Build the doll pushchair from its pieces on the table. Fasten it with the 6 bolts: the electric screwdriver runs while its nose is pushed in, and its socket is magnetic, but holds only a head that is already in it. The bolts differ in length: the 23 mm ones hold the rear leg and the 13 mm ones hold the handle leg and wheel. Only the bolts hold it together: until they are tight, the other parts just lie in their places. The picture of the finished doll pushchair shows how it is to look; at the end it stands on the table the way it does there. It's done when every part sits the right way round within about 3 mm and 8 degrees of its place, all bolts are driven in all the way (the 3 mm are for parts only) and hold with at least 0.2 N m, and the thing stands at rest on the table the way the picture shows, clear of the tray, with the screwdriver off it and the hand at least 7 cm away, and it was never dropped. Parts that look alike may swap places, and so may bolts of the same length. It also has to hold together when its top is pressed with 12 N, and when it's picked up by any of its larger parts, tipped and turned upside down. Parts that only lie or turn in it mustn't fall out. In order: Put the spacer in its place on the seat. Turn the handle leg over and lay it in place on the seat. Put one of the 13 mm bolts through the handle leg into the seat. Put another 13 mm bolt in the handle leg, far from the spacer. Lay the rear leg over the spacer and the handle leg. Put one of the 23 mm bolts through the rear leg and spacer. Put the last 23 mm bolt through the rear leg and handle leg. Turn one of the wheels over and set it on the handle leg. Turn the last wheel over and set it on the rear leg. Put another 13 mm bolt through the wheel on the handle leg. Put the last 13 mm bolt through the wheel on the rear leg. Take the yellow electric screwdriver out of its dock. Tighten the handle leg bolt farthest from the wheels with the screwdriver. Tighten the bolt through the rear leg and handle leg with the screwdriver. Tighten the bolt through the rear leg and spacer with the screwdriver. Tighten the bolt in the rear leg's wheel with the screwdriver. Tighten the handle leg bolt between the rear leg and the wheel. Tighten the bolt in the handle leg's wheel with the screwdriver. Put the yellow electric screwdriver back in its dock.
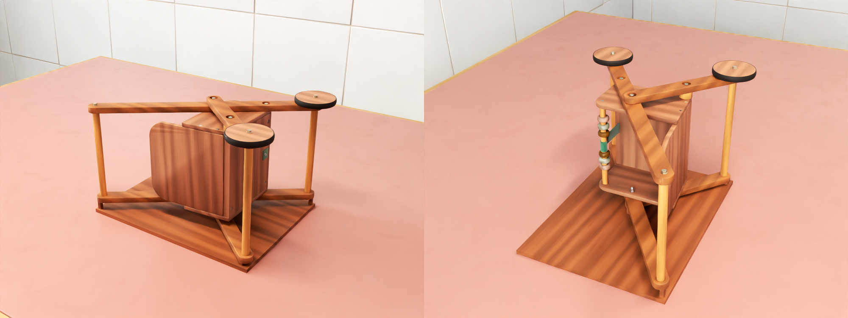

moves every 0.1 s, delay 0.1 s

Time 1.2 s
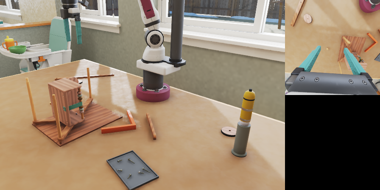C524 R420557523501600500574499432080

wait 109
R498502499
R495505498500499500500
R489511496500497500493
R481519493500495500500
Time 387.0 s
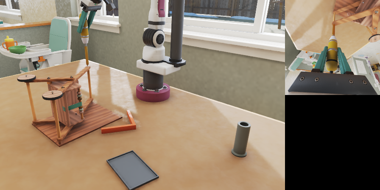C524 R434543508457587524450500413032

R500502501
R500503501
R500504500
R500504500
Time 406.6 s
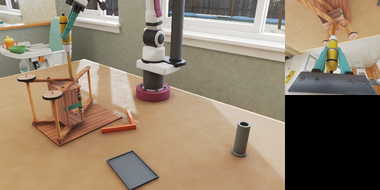C524 R428541461454587480538499407032

hold
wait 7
R500503500
hold
R500503500
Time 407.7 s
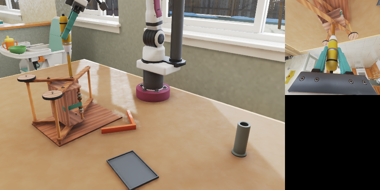C524 R428541461454586480538499407032

R499504500
R499505500
hold
R500504500
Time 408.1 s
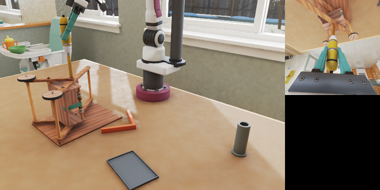C524 R428542461454587481538499407032

R500505500
R499505499
R499505499
R499506500
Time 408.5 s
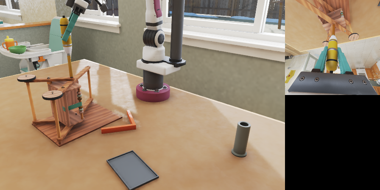C524 R428542461454587481538500407032

hold
R499507500
hold
R499507500
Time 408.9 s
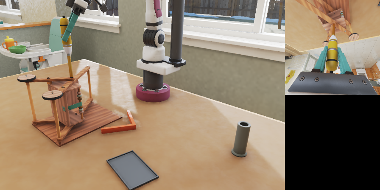C524 R428542461454587481538500407032

hold
R499507500
hold
R499508500
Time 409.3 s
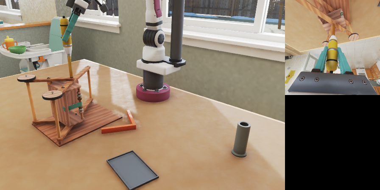C524 R428542461454587481538500407032

hold
hold
R498508499
hold
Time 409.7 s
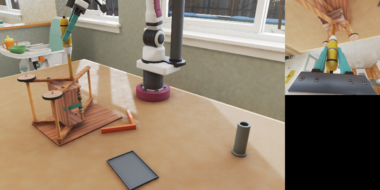C524 R428543461454587481538500407032

R499509500
hold
hold
R499509500
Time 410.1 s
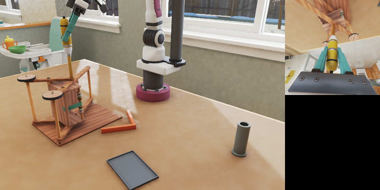C524 R428543461454586481538499407032

hold
hold
hold
R499509499
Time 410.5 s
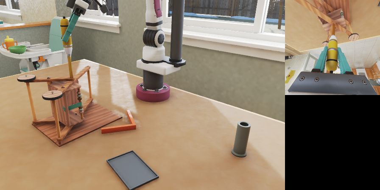C524 R428543462454586480538499407032

hold
hold
R499509500
hold
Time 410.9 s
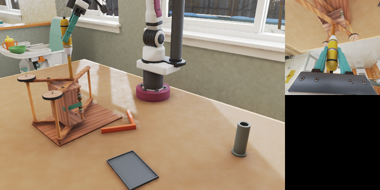C524 R428543461453586481538500407032

hold
R499509500
R499510501
hold
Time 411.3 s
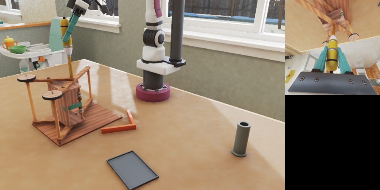C524 R428543462453586480538500408032

R500499500
hold
hold
hold
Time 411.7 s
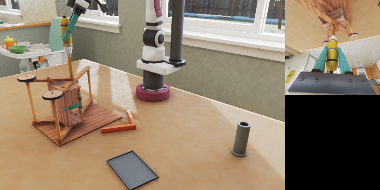C524 R428543462453586480538500407032

R500502500
hold
hold
R500501500
R500500500
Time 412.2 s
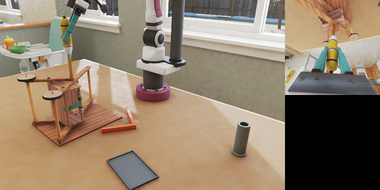C524 R428543462453586480538500407032

R500499500
R500498500
hold
R499498499
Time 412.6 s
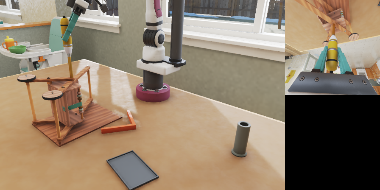C524 R428542462453586481538500407032

R499499499
R500500500
R500501500
R500502500
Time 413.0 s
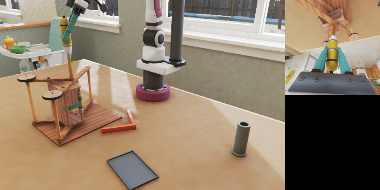C524 R428542461454587481538500407032

R500503499
R499504499
R499504499
R500504500
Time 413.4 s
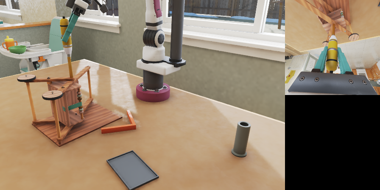C524 R428543461454587481538500407032

R500504500
R500504500
R500504500
R500504500
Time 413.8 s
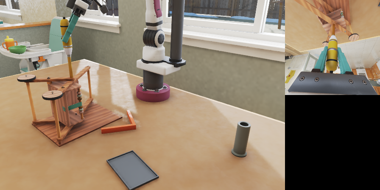C524 R428543461453586481538500407032

hold
R499504500
hold
hold
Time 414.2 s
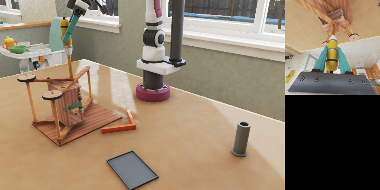C524 R428543461454586481538500407032

hold
hold
hold
R500504499
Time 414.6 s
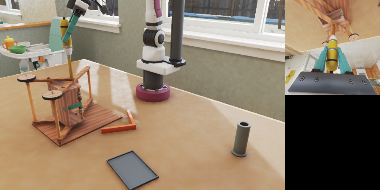C524 R428544461454586481538500407032

hold
hold
R499504500
hold
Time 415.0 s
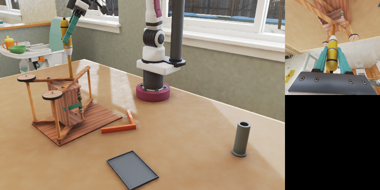C524 R428544461454586481539500408032

hold
hold
R499505500
R499505499
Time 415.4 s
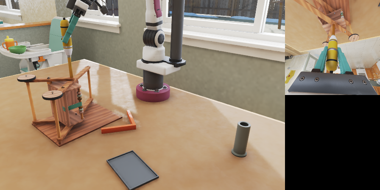C524 R428544461454586481538500407032

hold
R499506500
hold
hold
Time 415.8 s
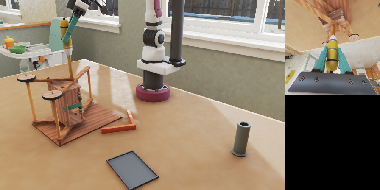C524 R428544461454586481538500407032

R499507500
hold
hold
hold
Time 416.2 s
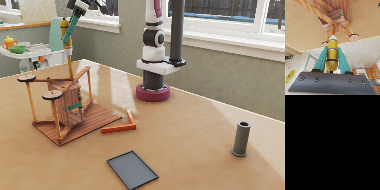C524 R428544461454586481538500407032

hold
hold
hold
hold
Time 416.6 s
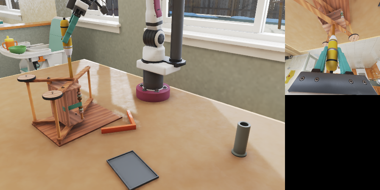C524 R428544461454586481538500407032

hold
hold
hold
hold
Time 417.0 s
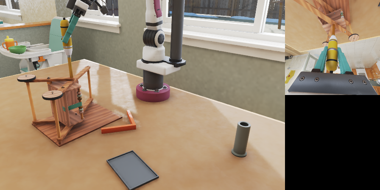C524 R428544461454586481538500407032

hold
hold
hold
hold
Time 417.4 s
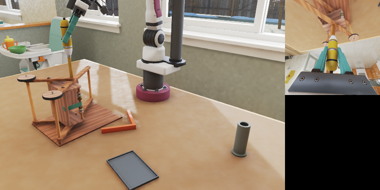C524 R428544461454586481538500407032

R499507499
R499506498501500501500
R500505497502500501500
R501505495504500502500
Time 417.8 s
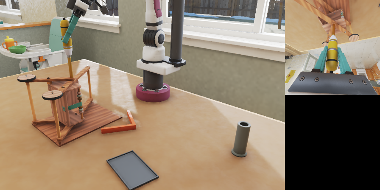C524 R428544461453586482538501407032

R503505493506500503500
R503505490508500503500
R504505488510500503500
R504505487510499504500
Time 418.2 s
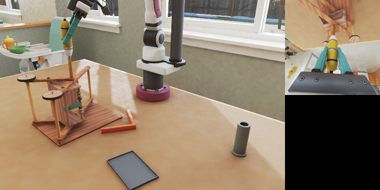C524 R430544456448585495537517408032

R505506487510499504500
R504506488510499504500
R504507489509499504500
R503507489509499504500
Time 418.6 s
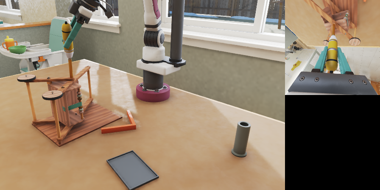C524 R432545451443582507536532412032

R503506489509500503500
R502503492506500502500
R501500495
R499495498
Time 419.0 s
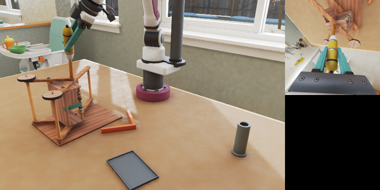C524 R433545448441579513535540415032

R496491500498500499500
R490485503496501497500
R483482506494502495500
R475482509491503495500
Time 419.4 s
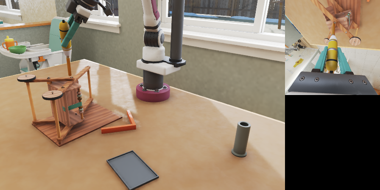C524 R428539450446584509535532412032

R468483512488503495500
R464487513485504495500
R463492513485504497500
R465498513486503499500
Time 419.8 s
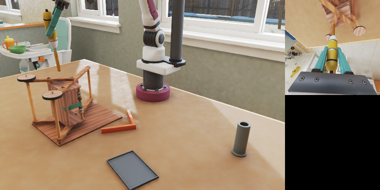C524 R415535454452588495532512406031

R471502513488503501500
R479505510492503501500
R488506507496502501500
R495506503
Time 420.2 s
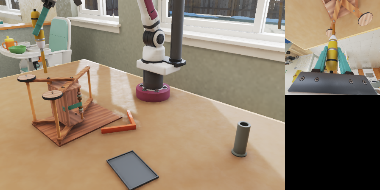C524 R405537458452586486529500404032

R500504501
hold
hold
R501499500
hold
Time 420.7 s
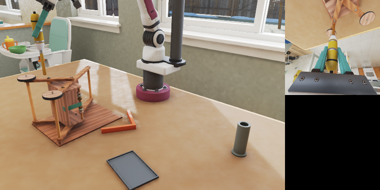C524 R405538459451586486529500404032

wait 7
R502500500
R503501501
R505501502
R506501502
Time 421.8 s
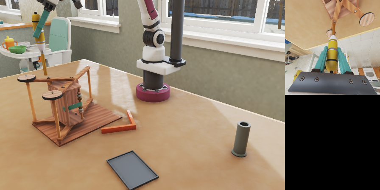C524 R406539459451586486529500404032

R504502501
R502502501
R500502500
R500502500
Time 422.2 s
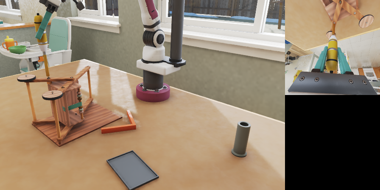C524 R407540459451586486529500404032

hold
R501501501
hold
hold
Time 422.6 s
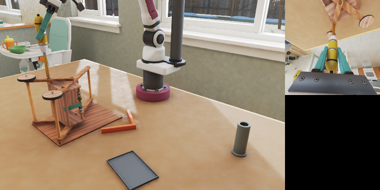C524 R407541459451586485529500404032

R500501500
hold
hold
hold
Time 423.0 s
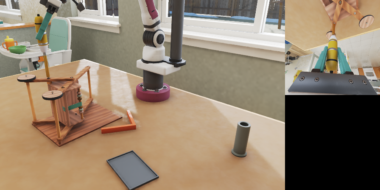C524 R407541459451586485529500404032

hold
R500502501
hold
R500503500
R500503500
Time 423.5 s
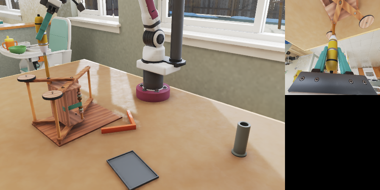C524 R407541459451586485529500404032

R500504500
R500505500
R500505500
R499505500
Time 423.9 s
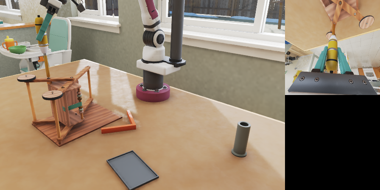C524 R408542459452587485529500404032

R499506500
R499506500
R500506500
R498506501
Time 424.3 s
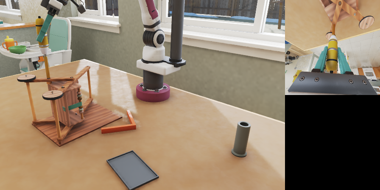C524 R408542459452586485529500404032

R499505500500500500500
hold
hold
R499505500
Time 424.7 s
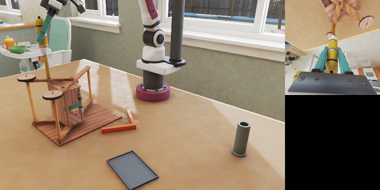C524 R408542459452586485529500404032

hold
R499506500
hold
hold
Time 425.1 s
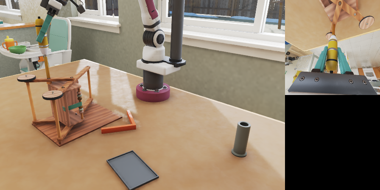C524 R408543459452586485529500404032

hold
R499506500
hold
R499506500
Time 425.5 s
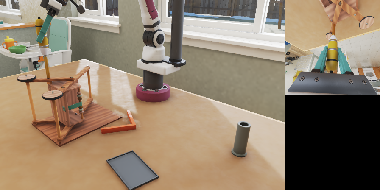C524 R408543459452586485529500404032

hold
R499507500
hold
hold
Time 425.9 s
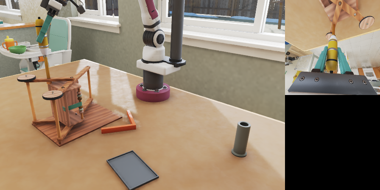C524 R408543459452586485529500404032

R499507499
hold
R499507499
hold
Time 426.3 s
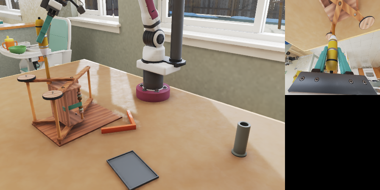C524 R408543459452586485529500404032

R499507500
hold
R499507500
hold
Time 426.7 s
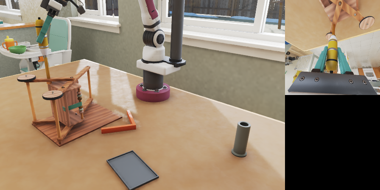C524 R408543459452586485529500404032

hold
R499508499
hold
hold
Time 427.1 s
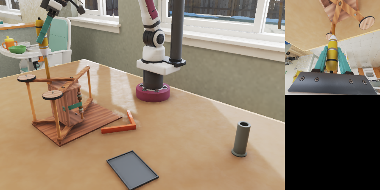C524 R408543459452586486529500404032

R499508500
hold
hold
R498508500
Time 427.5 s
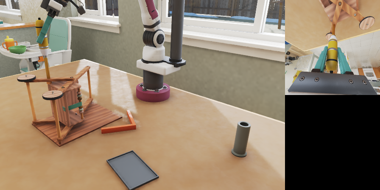C524 R408543459452586485529500404032

hold
hold
R499507500
hold
